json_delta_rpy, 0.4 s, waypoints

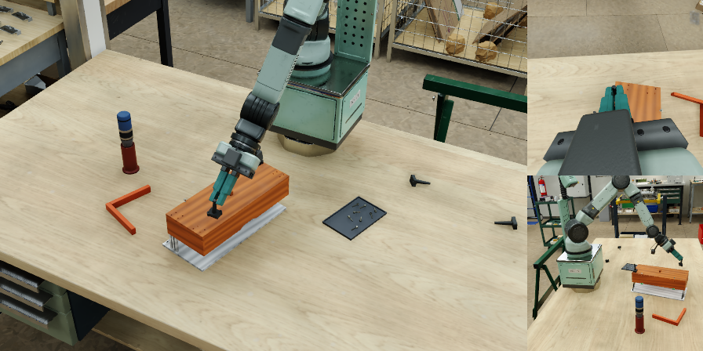R 580 34 194, 72 -10 -69, 3 -98 18, 7. Camera 1664 733 1239, -70 -38 -61, -47 88 0

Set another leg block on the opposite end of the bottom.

{"arm": {"position": {"x": 23.7, "y": -21.5, "z": -16.0}, "rotation": {"roll": 1.0, "pitch": -8.6, "yaw": -10.2}, "grip": 0.00}}
